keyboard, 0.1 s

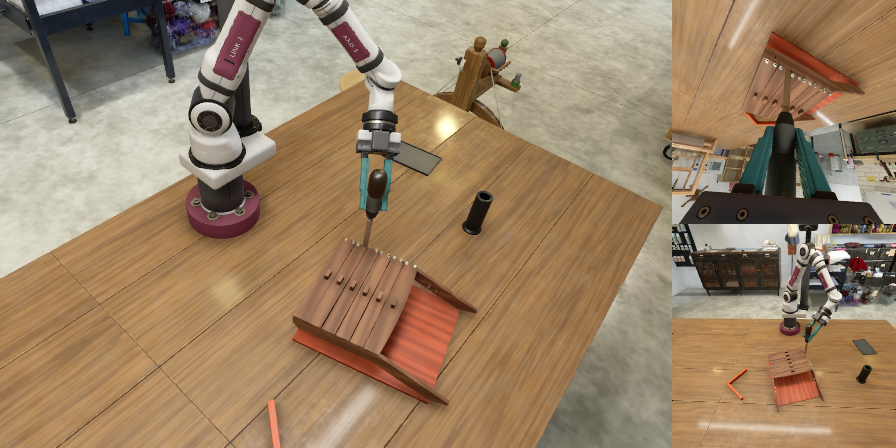R 125 625 659, -1 70 -72, 100 0 -2, 29. Camera 829, 6 72 69, 100 -8 0

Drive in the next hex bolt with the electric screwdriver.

> x29
